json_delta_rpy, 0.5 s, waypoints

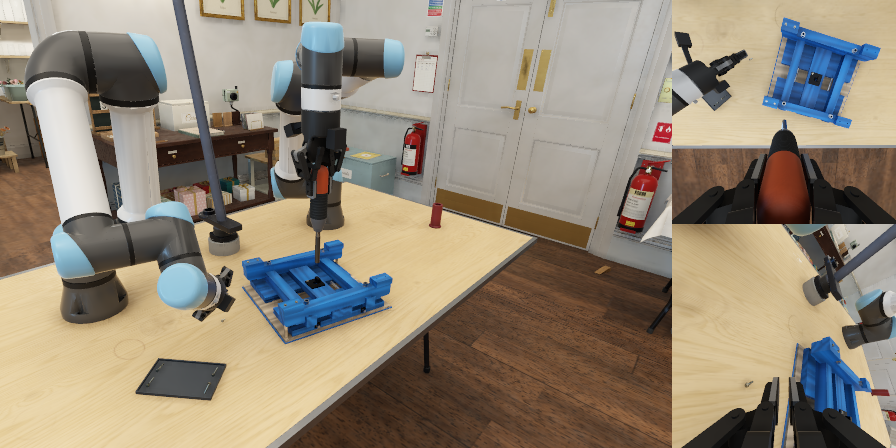R 352 -239 88, -57 59 -57, 0 69 72, 10. L 532 -100 373, 0 0 -100, 0 100 0, 36. Camera 1106 -685 624, -62 69 -38, 73 68 4

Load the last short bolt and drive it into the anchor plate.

{"right": {"position": {"x": -9.9, "y": 9.5, "z": -10.7}, "rotation": {"roll": -5.9, "pitch": -28.0, "yaw": 36.6}}, "left": {"position": {"x": 76.7, "y": 49.5, "z": -15.5}, "grip": 0.01}}
